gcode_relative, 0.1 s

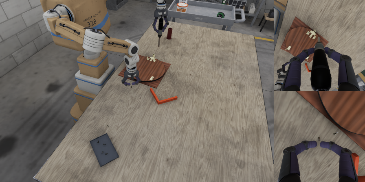R 423 -190 23, -7 12 -99, 86 51 0, 6, tips 0 -14 129, 0 9 129. L 490 172 254, 6 -2 -100, 81 58 4, 24, tips 0 20 146, 0 -20 146. Base. Camera 763 -961 824, -25 65 -71, 93 37 1

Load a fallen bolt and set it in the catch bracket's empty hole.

T1 G91 G1 X0.0 Y0.0 Z0.0 A0.0 B0.0 C0.0 S8.9
T2 G91 G1 X0.0 Y0.0 Z0.0 A0.0 B0.0 C0.0 S8.6
